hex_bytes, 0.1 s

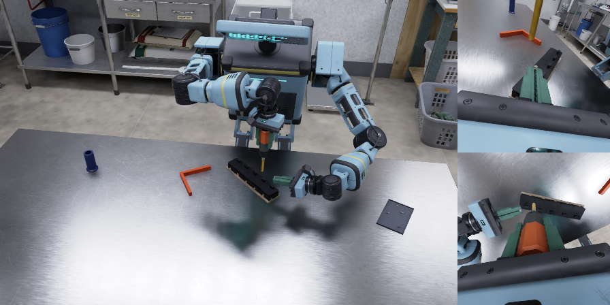R 125 877 1184, -1 100 0, -89 -1 46, 33. L 179 1039 1173, -86 23 46, 47 0 88, 2. Base. Camera 1133, 0 61 79, 100 0 0

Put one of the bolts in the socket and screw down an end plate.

7DF7808048157FA7C2FF6800800800800800800FFB800800800
